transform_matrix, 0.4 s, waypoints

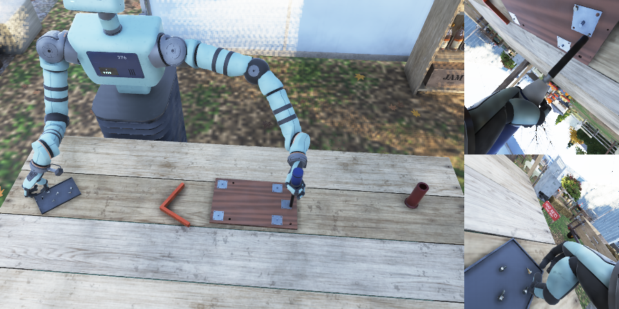R 516 -249 781, 0 0 -100, 66 -75 0, 4, tips 15 27 91, 15 52 92, 6 37 62. L 547 708 917, 81 58 -9, -57 81 13, 0, tips 30 -55 85, 16 -29 60, 5 -28 60. Base. Camera 1201 517 1905, -63 -5 -77, -7 100 0
right matrix: 0.750 0.661 -0.001 0.516 0.661 -0.750 -0.005 -0.249 -0.004 0.003 -1.000 0.781; gripper: 0.004; thumb: 0.015 0.027 0.091; index: 0.015 0.052 0.092; middle: 0.006 0.037 0.062
left matrix: -0.143 -0.566 0.812 0.547 0.054 0.815 0.578 0.708 -0.988 0.126 -0.086 0.917; gripper: 0.000; thumb: 0.030 -0.055 0.085; index: 0.016 -0.029 0.060; middle: 0.005 -0.028 0.060
base: 0.000 0.000 0.000

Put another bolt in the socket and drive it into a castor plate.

right matrix: 0.750 0.661 -0.001 0.515 0.661 -0.750 -0.004 -0.249 -0.003 0.003 -1.000 0.781; thumb: 0.015 0.028 0.091
left matrix: -0.146 -0.567 0.811 0.549 0.050 0.814 0.578 0.707 -0.988 0.125 -0.090 0.915; thumb: 0.028 -0.063 0.080; index: 0.018 -0.036 0.043; middle: 0.005 -0.037 0.047
